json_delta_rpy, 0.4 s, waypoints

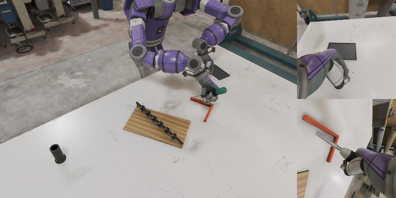R 710 -166 874, 64 -47 -60, 31 88 -37, 0, tips 35 64 103, 20 38 67, 5 37 67, -10 35 60. L 465 100 794, 50 -20 -84, 28 -88 38, 0, tips 18 -40 105, 19 -53 107, 7 -45 63, -10 -43 55. Base. Camera 1149 -800 1596, -61 39 -69, 53 85 1

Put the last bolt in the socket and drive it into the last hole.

{"right": {"position": {"x": -42.2, "y": 71.7, "z": -26.8}, "rotation": {"roll": 12.0, "pitch": 10.5, "yaw": 9.5}, "thumb": {"thumb_x": -1.0, "thumb_y": 0.6, "thumb_z": -0.7}, "index": {"index_x": 0.4, "index_y": 8.2, "index_z": -10.8}, "middle": {"middle_x": -0.3, "middle_y": 8.0, "middle_z": -7.0}, "ring": {"ring_x": -0.7, "ring_y": 9.7, "ring_z": -7.0}}, "left": {"position": {"x": -11.8, "y": -60.3, "z": 3.5}, "rotation": {"roll": -0.9, "pitch": -10.8, "yaw": -8.3}, "thumb": {"thumb_x": 0.1, "thumb_y": -4.2, "thumb_z": -2.1}, "index": {"index_x": 0.9, "index_y": 4.6, "index_z": -2.8}, "middle": {"middle_x": 0.0, "middle_y": 0.2, "middle_z": 0.7}, "ring": {"ring_x": 0.0, "ring_y": 0.4, "ring_z": 0.3}}, "base": {"forward": 0.0, "left": -0.6, "turn_left": 0.0}}
